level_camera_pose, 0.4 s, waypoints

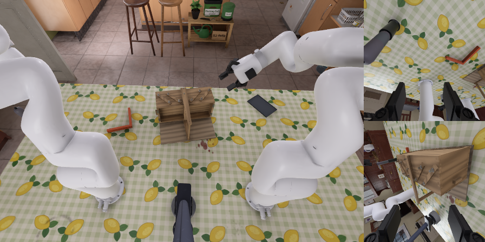R 211 554 588, -79 58 -21, 61 79 -7, 75. L -608 501 498, 25 94 -24, 79 -5 61, 60. Camera 796, 0 83 55, 100 0 0
R553639397421558479561579493075 L348625374525594476579495561060

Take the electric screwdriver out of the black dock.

R568637393430570489557546432075 L327626368513594469593500537060
